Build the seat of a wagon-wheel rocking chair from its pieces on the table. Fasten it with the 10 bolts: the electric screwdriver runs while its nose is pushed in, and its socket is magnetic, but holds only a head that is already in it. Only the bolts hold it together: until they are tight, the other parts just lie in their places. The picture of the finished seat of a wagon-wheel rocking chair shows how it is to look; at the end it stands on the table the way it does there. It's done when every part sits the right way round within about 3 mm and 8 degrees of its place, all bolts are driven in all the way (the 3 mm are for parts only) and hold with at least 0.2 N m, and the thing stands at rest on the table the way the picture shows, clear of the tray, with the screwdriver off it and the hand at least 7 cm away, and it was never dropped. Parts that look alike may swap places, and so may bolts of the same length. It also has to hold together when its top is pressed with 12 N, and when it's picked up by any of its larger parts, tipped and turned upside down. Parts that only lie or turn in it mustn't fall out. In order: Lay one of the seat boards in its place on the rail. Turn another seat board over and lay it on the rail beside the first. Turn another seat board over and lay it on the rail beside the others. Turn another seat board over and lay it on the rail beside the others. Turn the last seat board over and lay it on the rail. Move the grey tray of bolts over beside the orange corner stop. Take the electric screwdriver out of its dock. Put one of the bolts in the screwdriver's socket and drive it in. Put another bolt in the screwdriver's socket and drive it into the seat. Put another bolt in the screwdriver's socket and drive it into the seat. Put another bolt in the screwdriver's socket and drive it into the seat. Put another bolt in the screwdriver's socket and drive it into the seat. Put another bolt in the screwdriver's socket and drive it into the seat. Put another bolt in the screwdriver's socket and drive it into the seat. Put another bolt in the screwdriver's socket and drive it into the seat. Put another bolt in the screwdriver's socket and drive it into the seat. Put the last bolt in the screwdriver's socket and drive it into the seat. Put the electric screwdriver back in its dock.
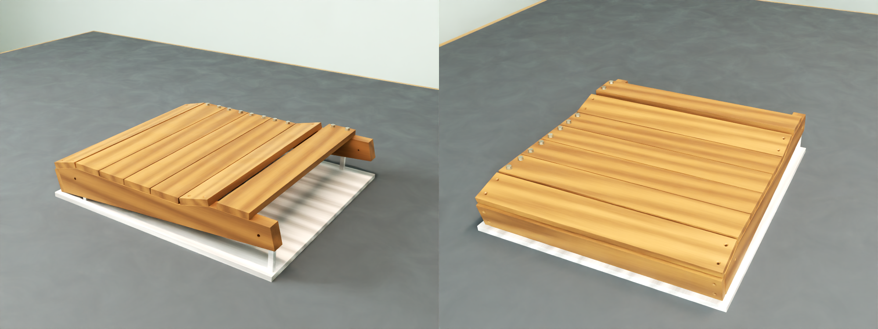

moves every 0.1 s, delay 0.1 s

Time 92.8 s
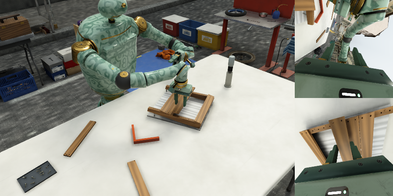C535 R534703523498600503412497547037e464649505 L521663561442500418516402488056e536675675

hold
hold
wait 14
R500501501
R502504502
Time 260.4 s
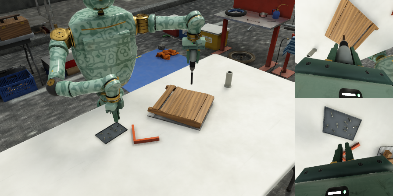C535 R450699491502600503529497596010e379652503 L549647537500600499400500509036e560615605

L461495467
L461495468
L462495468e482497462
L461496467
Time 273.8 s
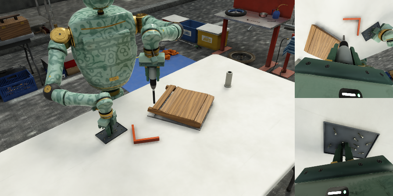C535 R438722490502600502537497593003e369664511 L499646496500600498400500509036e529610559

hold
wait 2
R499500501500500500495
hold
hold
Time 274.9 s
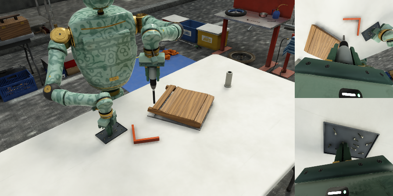C535 R438722490502600502537497593002e369664511 L499646496500600498400500509036e529610559

R506483502504511494500
R511481504506518490500
R516481506509524488500
R521483507513528486500
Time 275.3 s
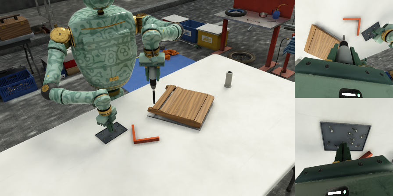C535 R441715491512599506552488584002e366662510 L499646496500600498400500509036e529610559

R525485507516531486500
R527486508519531486500
R527486508520530487500
R527485508522529488500
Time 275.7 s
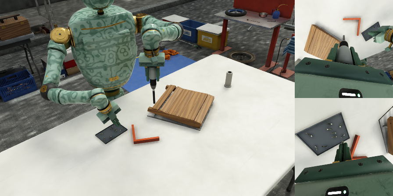C535 R452708493538591517578459548002e365664511 L499646496500600498400500509036e529610559

R527485509524528489500
R526484508526526490500e505512510
R525484508528525490500
R525483508530523491500
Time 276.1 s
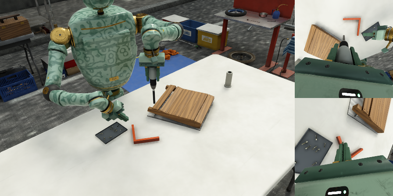C535 R464702496561575526578438494002e367668514 L499646496500600498400500509036e529610559

R525483507531521492500
R525483507533519493500
R525483507534517494500
R524484508534514495500
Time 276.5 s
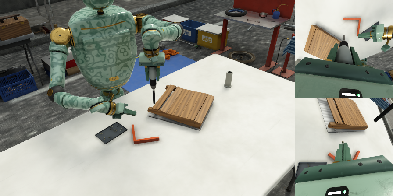C535 R475694498579551533560446441002e371672518 L499646496500600498400500509036e529610559

R524486509535512495500
R524489509532510495500
R524493510528507496500
R521497510521504497500
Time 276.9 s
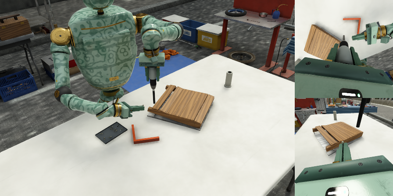C535 R486689501589525538542481411002e378676522 L499646496500600498400500509036e529610559

R518499509513502498500
R513500507507501499500
R508500504
R503500502
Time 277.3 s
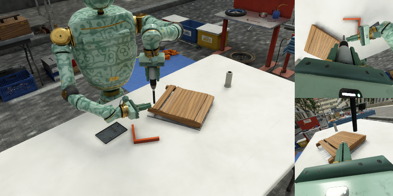C535 R494688505592512538539501408002e386678525 L499646496500600498400500509036e529610559

hold
hold
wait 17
L499499502
L498499504
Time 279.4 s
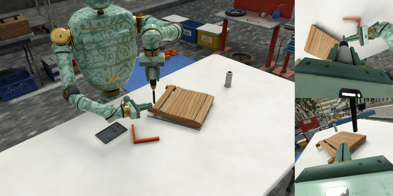C535 R495688505592512538539501408002e386678525 L499646496500600498400500509036e529610559

L496500508
L494501513
L493501515
L492501515
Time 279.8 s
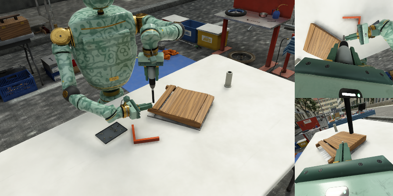C535 R495688505592512538539501408002e387678525 L497647499500600498400500509036e531610561

L493500513
L495500509
L498499505
hold
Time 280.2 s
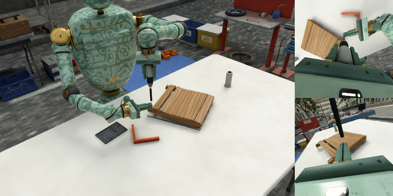C535 R495688505592512538539501408002e387678525 L495647504500600498400500509036e534610563

hold
hold
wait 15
L499500501
L499501501
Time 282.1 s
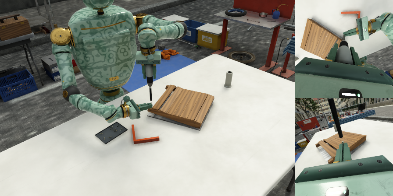C535 R495688505592512538539501408002e386678525 L495647505500600498400500509036e534610563

L499503501
L500506500
L500506500
L500503500
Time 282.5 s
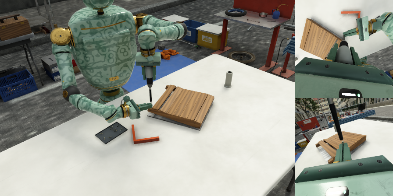C535 R495688505592512538539501408002e387678525 L495650505500600499400500509036e534612563

L499502501
L499503501
L499503501
R500497501 L500503500
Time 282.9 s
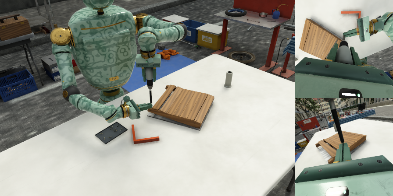C535 R495689505592513538538501408002e386678525 L495652505500600498400500509036e534613563

L499503500
L499503499
hold
L501502500
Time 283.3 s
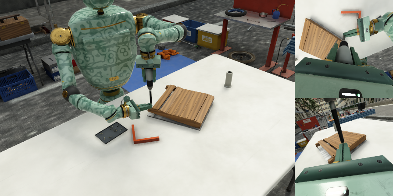C535 R495689505591513538538501408001e386678525 L494652504500600499400500509036e534613563

R500497501 L502501502
L501502503
L499502502
L497502501
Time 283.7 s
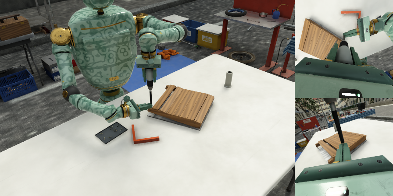C535 R495689505591513538538501408001e386677525 L495652505499600498400499509036e535614563

L497503500
Le499508499
L499503501
L500504501
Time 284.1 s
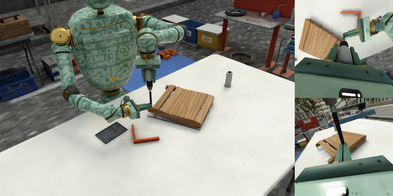C535 R495688505591513538539501408001e386677525 L494653505500600498400501509036e534614563

hold
hold
L499500501
L499496501
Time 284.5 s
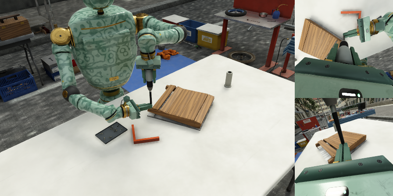C535 R495689505591513538538501408002e386677525 L494653505500600498400500509036e534615563

L499496500
hold
hold
hold
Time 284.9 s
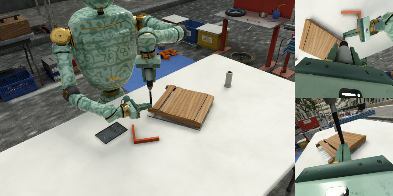C535 R495688505592512538538501408001e386677525 L494652504500600499400500509036e534614563

hold
hold
hold
hold
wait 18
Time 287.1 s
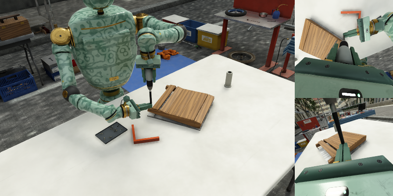C535 R495688505592512538538501408001e386677525 L494652504500600499400500509036e534614563

hold
hold
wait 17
R500499501500500500514
R500499501500500500512
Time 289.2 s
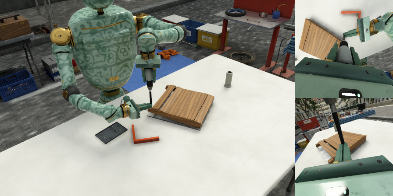C535 R495688505592512538539501408002e386677525 L494652504500600499400500509036e534614563

hold
L500498501
hold
hold
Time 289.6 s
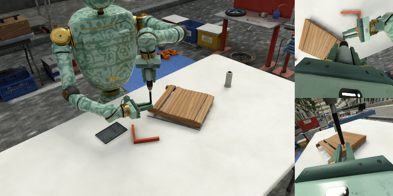C535 R495688505592512538539501408014e386677525 L494652504500600498400500509036e534614563

hold
L499495501
R499500500 L500491501
R496500499 L505488500
R492500497498500500500 L511488500
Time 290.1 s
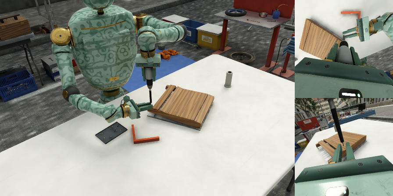C535 R495688505592512538539501408014e386677525 L495650504500600498400500509036e534613563

R488500495492499499500 L519493499
R484501494484498497496 L527498498
R481503494475496495500 L537505498
R479505494467494494500 L542511498
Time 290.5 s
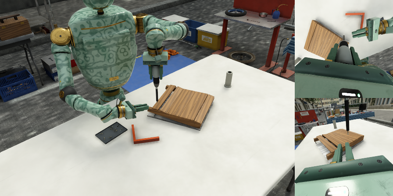C535 R489689503591517538540484410009e382678525 L504648503499600498400500509036e537612565

R480506496461490492500 L545515498
R482506497457488492500 L546515497
R481507497456486492500 L545515497e505518506
R480507498456483492500 L545515497
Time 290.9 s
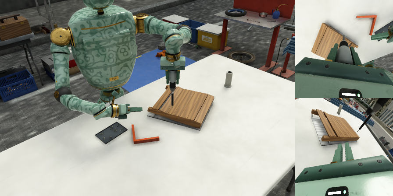C535 R480691501588531536547432443009e376678524 L525655501499600499400499509036e541618569

R480508497457482493500e491501500 L543516497
R481507497458480493500 L540515497
R481507498459478493500 L532514498
R481507498460476494500 L523511499
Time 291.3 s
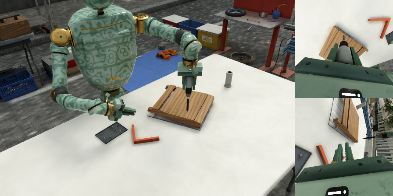C535 R471695500581546535545412511009e371678524 L543663499499600499400499509036e542624570

R480508497461474494500 L514509499
R480507497462473495500 L506504500
R479507497462471495500 L501500500
R480507497464470496500e493498499
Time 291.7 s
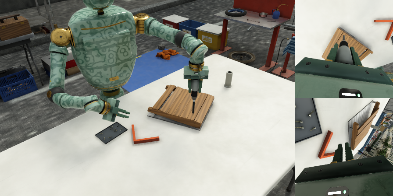C535 R463698499572561533521436573009e366677523 L549667499500600499400500509036e541626570

R480507498466468497500
R480507498467467497500
R480507497468465498500
R480507497469464499500
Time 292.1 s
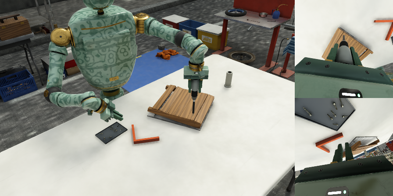C535 R454702498559575529476482595009e363676522 L549667499500600498400500509036e541626570

R480507497471463499500e495498499
R479507497473462500500
R479506497474460501500
R479506497476459502500
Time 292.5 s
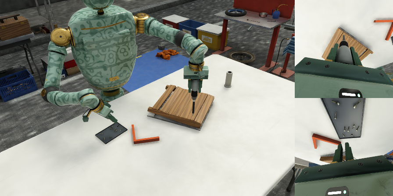C535 R444705497544587523427519565009e360674521 L548667499500600498400500509036e541626570

R479506497478459502500e496497498
R479505496479458503500
R480505497481457504500
R479505497483456505500e496497498
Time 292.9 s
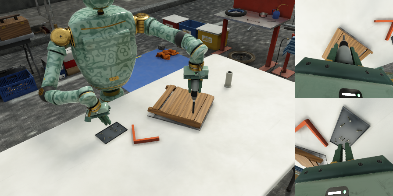C535 R435708495527595515404527500009e357673520 L548666499500600498400500509036e541626570

R479506497485456506500
R479507497487456507500
R480506497489455507500
R482506496490457507500e498500501
